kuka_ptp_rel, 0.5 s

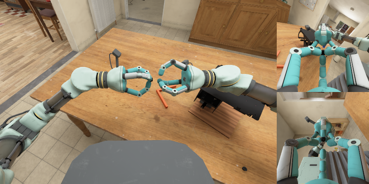R joints 57 59 -68 115 -30 44 -70, 420 -75 297, 0 100 0, -50 0 -87, 25, tips 0 -21 132, 18 11 132, -18 10 132. L joints 42 33 -46 117 -81 44 -87, 422 -50 295, 0 -100 0, -50 0 87, 10, tips 0 13 132, 11 -6 131, -11 -7 132. Torso joints 347. Base. Camera 102 -2 617, 63 -1 -77, -1 -100 0

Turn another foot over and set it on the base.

R: PTP_REL {A1 1.07, A2 -2.75, A3 -1.27, A4 0.56, A5 -0.93, A6 -3.74, A7 2.75}
L: GRIP(0.0)
